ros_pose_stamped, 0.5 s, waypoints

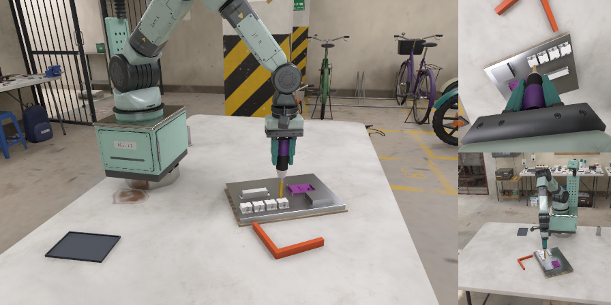R 474 -115 921, 0 0 -100, -96 -27 0, 33. Camera 550 -932 1271, -25 89 -37, 97 26 -2
pose: {position: {x: 0.4744, y: -0.1150, z: 0.9212}, orientation: {x: 0.797, y: -0.604, z: -0.001, w: 0.000}}
gripper: {position: 0.0329}

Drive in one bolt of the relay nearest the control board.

pose: {position: {x: 0.4744, y: -0.1150, z: 0.9185}, orientation: {x: 0.797, y: -0.604, z: -0.001, w: 0.000}}
gripper: {position: 0.0007}
